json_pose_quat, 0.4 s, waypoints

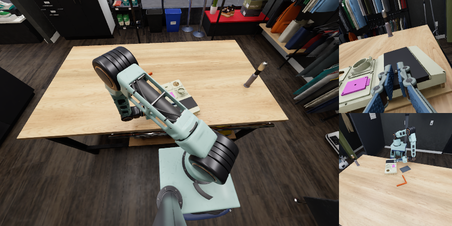R 383 70 831, 24 -95 -19, -97 -24 0, 11. Base. Camera -14 129 1427, 50 -5 -87, -9 -100 0
{"arm": {"position": [0.383, 0.070, 0.831], "rotation": [0.394, 0.608, -0.473, 0.502], "gripper": 0.011}, "base": [0.000, 0.000, 0.000]}

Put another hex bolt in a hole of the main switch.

{"arm": {"position": [0.383, 0.070, 0.830], "rotation": [0.394, 0.608, -0.474, 0.501], "gripper": 0.000}}
